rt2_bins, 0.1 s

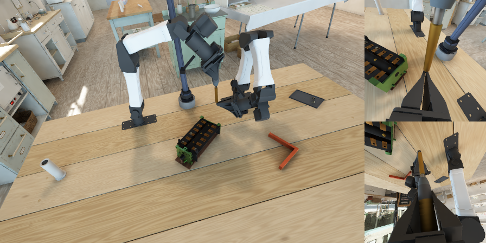R 184 102 268, 19 64 -74, -96 29 0, 30. L 193 122 116, -42 -78 -46, -87 50 -6, 3. Camera 820 -148 682, -70 9 -70, 23 97 -11

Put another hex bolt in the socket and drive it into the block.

0 128 130 127 125 129 128 170 128 128 127 129 127 127 255
